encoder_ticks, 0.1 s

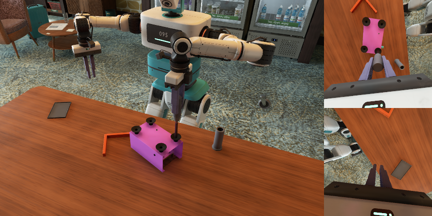R joints 86 69 -73 121 -84 102 -7, 372 -300 215, 0 0 -100, 87 -50 0, 13. L joints 110 53 -93 101 -76 100 -35, 448 262 276, 0 0 -100, -100 -9 0, 32. Torso joints 346. Base. Camera 1131 640 837, -68 -44 -59, -55 83 0
3028,2830,1220,3430,1092,3210,1970,13,3296,2646,989,3202,1187,3185,1648,32,346,0,0,2048

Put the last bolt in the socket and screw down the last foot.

3028,2830,1220,3429,1093,3210,1970,13,3297,2646,990,3208,1188,3185,1653,22,346,0,0,2048
